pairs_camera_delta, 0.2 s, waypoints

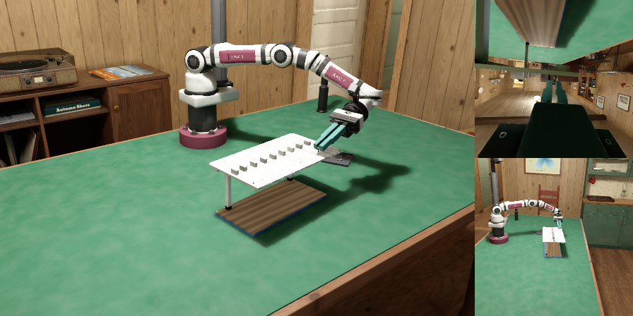R 212 -33 1072, -67 56 -48, 71 29 -65, 6. Camera 570, 0 -91 -41

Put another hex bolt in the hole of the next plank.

position x=+0 y=+2 z=+1 rotation rx=+0.0 ry=+0.1 rz=-0.2 grip=-6
